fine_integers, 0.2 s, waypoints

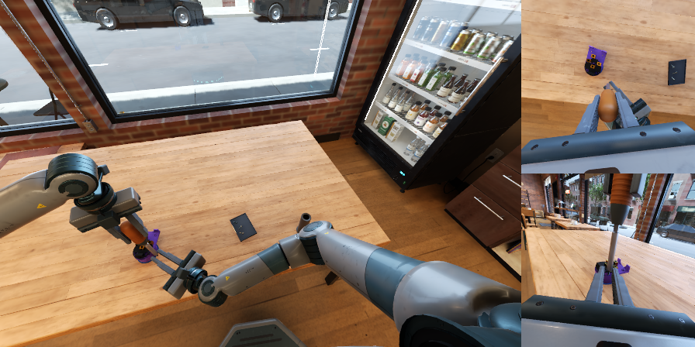R 433 316 84, 56 80 -21, 82 -57 0, 18. L 437 322 241, 1 0 -100, 38 -93 1, 34. Base. Camera 135 -7 778, 68 -9 -73, -13 -99 0
43332,31559,8429,-18368,-9590,-14906,1753,43731,32187,24053,30770,6069,88,3445,0,0,0

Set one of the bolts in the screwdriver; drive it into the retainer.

43341,31531,8368,-18374,-9594,-14908,1753,43715,32111,25137,30757,6062,81,2439,4,-3,-1
